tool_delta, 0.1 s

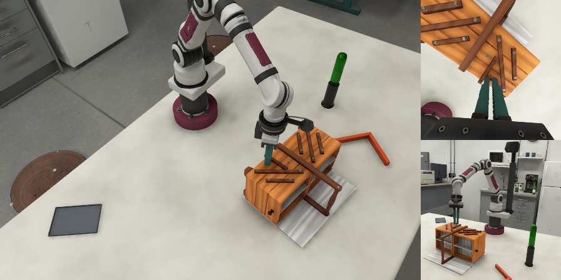R 116 747 527, 0 100 -1, -27 -1 -96, 6. Camera 921, -5 78 63, 100 6 0

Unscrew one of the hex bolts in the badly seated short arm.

R500501500500500458499
